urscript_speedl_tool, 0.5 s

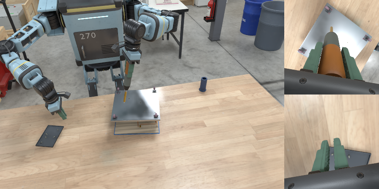R -446 814 863, 20 98 6, 24 1 -97, 10. L -88 572 891, -20 98 -6, -36 -2 93, 34. Base. Camera 927, -2 62 78, 100 4 0

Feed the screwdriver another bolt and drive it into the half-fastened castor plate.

speedl(in_tool([-0.154, 0.048, 0.076, 0.00, -0.31, 0.02]), a=5) # right
rq_move(232) # right
speedl(in_tool([-0.153, -0.141, 0.003, 0.02, -0.33, 0.00]), a=5) # left
rq_move(253) # left
set_base([0.000, 0.000, 0.000])
